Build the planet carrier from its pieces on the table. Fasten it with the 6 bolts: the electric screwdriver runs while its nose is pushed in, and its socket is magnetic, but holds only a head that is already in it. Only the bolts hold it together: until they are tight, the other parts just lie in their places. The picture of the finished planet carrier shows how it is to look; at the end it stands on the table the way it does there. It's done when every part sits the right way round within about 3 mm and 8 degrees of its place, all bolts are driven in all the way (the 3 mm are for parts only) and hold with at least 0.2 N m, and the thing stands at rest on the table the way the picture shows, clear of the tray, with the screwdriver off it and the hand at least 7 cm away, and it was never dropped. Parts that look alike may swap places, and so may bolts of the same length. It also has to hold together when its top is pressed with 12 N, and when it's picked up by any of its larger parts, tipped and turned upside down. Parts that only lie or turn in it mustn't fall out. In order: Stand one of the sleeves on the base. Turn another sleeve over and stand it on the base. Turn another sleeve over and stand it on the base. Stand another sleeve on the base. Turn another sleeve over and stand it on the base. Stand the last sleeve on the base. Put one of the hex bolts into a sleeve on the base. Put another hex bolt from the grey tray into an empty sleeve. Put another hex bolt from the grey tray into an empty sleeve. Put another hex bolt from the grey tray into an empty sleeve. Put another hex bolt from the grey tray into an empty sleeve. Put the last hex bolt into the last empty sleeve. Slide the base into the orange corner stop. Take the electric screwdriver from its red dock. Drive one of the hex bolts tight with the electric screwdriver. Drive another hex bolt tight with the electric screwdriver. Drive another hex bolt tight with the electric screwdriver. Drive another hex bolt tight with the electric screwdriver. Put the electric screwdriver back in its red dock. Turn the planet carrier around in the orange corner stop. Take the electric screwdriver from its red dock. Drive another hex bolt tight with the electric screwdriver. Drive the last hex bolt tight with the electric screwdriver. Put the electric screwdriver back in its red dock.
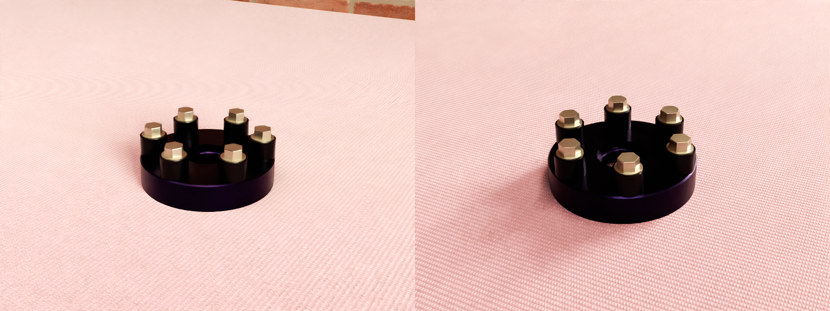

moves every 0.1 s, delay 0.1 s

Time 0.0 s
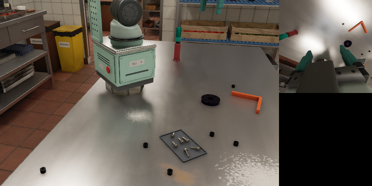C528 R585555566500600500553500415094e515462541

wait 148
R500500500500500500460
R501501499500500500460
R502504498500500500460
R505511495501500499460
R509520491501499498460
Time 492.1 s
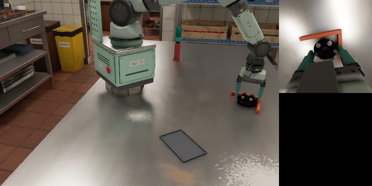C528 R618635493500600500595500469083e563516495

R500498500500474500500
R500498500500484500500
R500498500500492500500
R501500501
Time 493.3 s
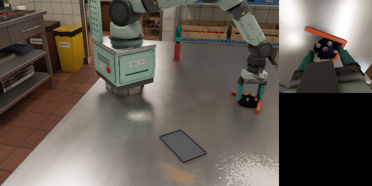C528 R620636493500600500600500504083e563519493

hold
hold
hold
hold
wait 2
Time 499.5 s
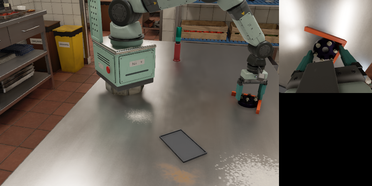C528 R620636493501600500600499504088e563519493

R498495500
R501491500
R502484501e495491497
R501475501
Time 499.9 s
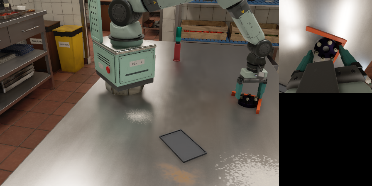C528 R620633493501600500600499504088e562516492

R498472504
R495480512500501500500
R491486523500503500474
R485487534500505500500
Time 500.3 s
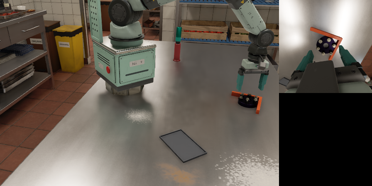C528 R619624496501600500600499503088e559510493

R481485541500506501500
R480484546500506501500
R479483548500506500500
R479483549500507500500
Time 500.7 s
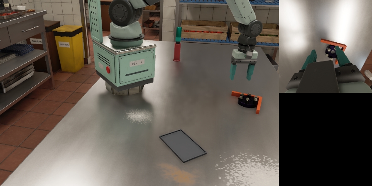C528 R611617515501600500600499494062e557496507

R479484548500507501500
R479483549501506501500
R478483549501506500500
R479483548500506500500
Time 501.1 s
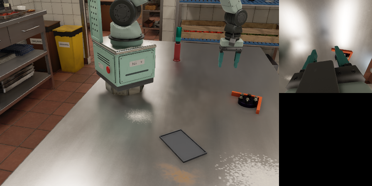C528 R602610535501600500599499485062e552487520

R479483550500506500500
R480483548500507501500
R480483548500507501500
R480483549500506500500
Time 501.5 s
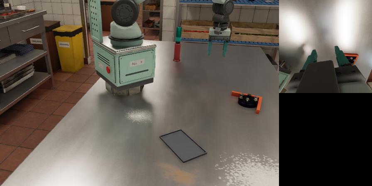C528 R594604553501600500597499476062e548482530

R479484547501506500500
R478483548501506500500
R478482549500507500500
R479483548500507501500
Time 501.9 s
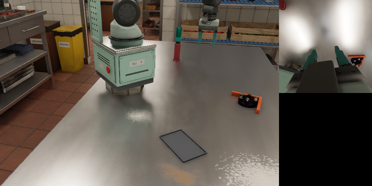C528 R585597573501600500594499467062e541477542

R479483547500506501500
R479484548500506500500
R479483550500506500500
R480484547500506500500
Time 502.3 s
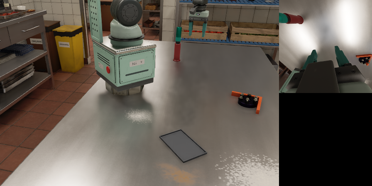C528 R576589594500600500591499458062e534474552

R479484548501506500500
R479483549501507500500
R479483548500507500500
R480484546500506500500
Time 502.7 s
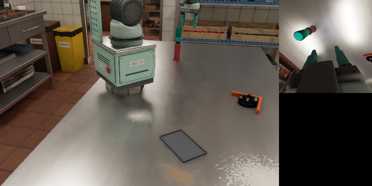C528 R567582614500600500586500450062e529474561

R482491541500505500500
R485502533500504500500
R491510521500503500500
R495511511
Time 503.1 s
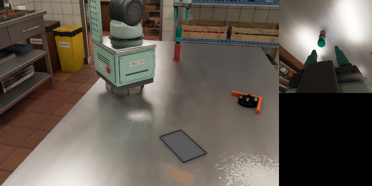C528 R559579631501600500582499443062e525477571

R499508504
hold
R500501500
hold
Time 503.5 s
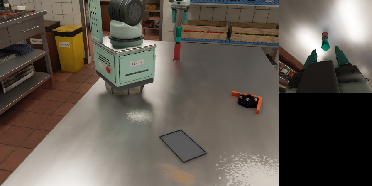C528 R558582634500600500581499442062e526479574

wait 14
R500500500500500500484
R500504501
R500509501
R501518501
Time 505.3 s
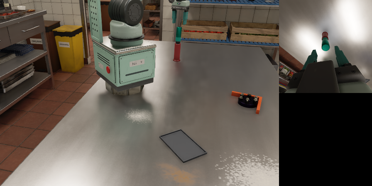C528 R558584634500600500582500442046e526480574

R501529500
R500535500e513516509
R500534500
R501529501
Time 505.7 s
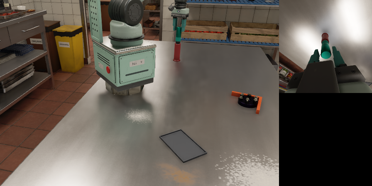C528 R558595634500600500582499442046e529484577

R501527500
R500524500
R500521500
R500514500
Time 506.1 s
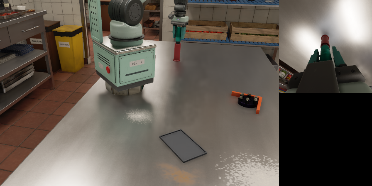C528 R558607634500600500582500442046e533491582

R501507500
R500503500
R500502500500500500460
R500502500500500500460
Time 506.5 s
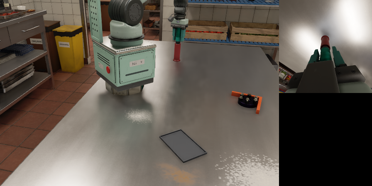C528 R558609635500600500582500442046e534492583

R500502500500500500460
R501502499500500500467
hold
hold
hold
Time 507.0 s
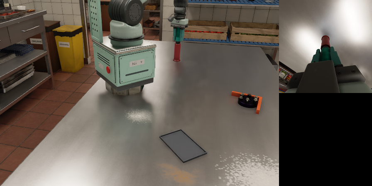C528 R558609635500600500582500442033e534492582

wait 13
R501500499
R501497499
R501485499
R501470499
R500457500
R500449501
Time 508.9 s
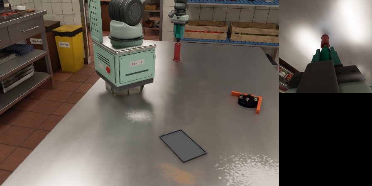C528 R558598634500600500582500442033e531487579

R500445501
R500446500
R500455500
R500467500
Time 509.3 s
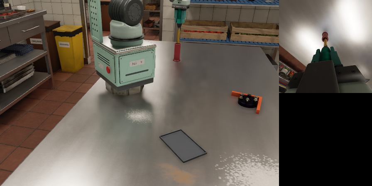C528 R558577634500600500582500442033e526478572

R502480496500502500500
R505492488500504500500
R510500476500507500500
R515504465500510500500
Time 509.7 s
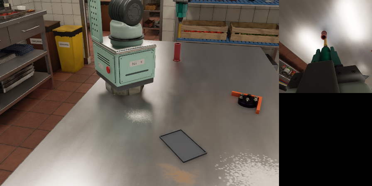C528 R560572631500600500579500439033e524475569

R519504456500513500500
R520505451500514500500
R520505449500515500500
R520506448500515500500
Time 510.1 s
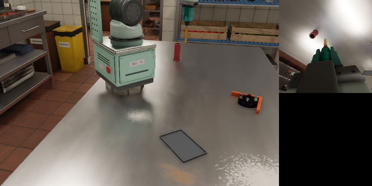C528 R569575610500600501564500423033e524470558

R520505449499515500500
R520505447499515500500
R520504449500514500500
R521504448500515500500
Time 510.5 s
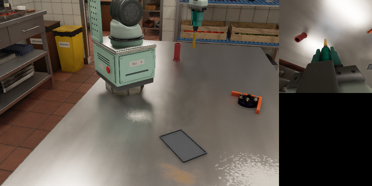C528 R576577591500600500549500413033e525468552

R521504450500515500500
R521505448499515500500
R521505448499515500500
R520505448500515500500
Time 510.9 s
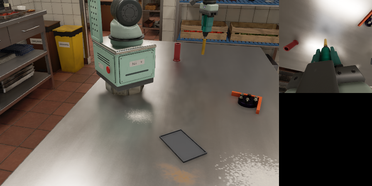C528 R585579569500600500529500404033e527468545

R520505448500515500500
R521505447500515500500
R520505450500515500500
R520504449500515500500
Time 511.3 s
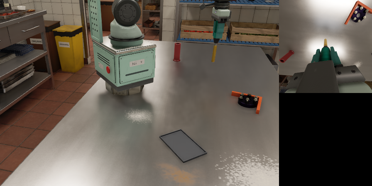C528 R595582545500600500504500400033e533470536

R521505448499515500500
R521505449499515500500
R521505450500515500500
R520504450500514499500
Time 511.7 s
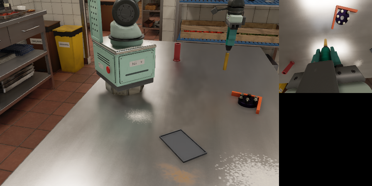C528 R604584523500600500482500402033e540475528

R519504449500514499500
R519505450500515500500
R520505448500515500500e518519475
R521506449500515500500
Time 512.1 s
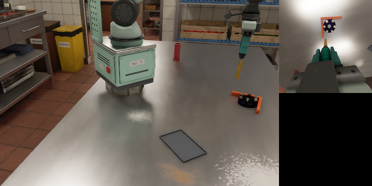C528 R612587502500600500462500408033e547482520

R519508453499513499500
R515512464499511499500
R511517474500508500500
R506521486500504500500
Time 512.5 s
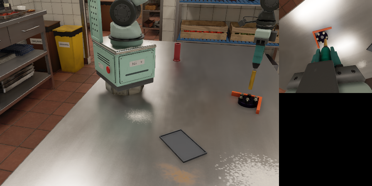C528 R618592485500600500447500415033e554491512

R502518494
R500510498
R501504500500500500500
hold
